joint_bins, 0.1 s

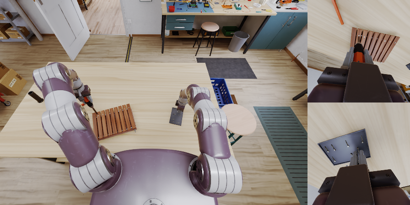R joints 1 83 17 48 0 33 -73, 545 -195 792, -1 1 -100, 95 -32 -1, 7. L joints 32 50 19 66 0 44 -12, 486 448 998, -1 -1 -100, 33 -94 0, 31. Torso joints 845. Base. Camera 16 3 1709, 55 1 -83, 2 -100 0

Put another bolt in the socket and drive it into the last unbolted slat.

128 131 127 125 128 128 128 23 128 128 128 128 128 128 128 0 128 128 128 128
